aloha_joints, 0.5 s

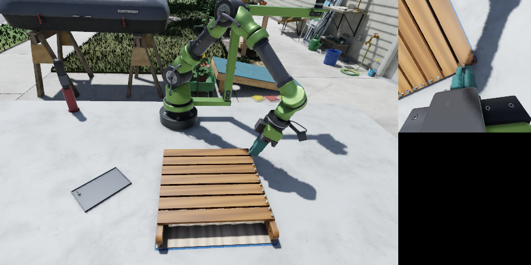R joints -53 35 -9 96 -27 77 131, 301 259 71, -7 -31 -95, -96 26 -2, 6. Camera 838 10 551, -80 8 -60, 7 100 5
[-0.925, 0.607, -0.165, 1.667, -0.472, 1.350, 2.284, 0.06]

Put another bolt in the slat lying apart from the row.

[-0.925, 0.608, -0.165, 1.668, -0.471, 1.348, 2.285, 0.22]
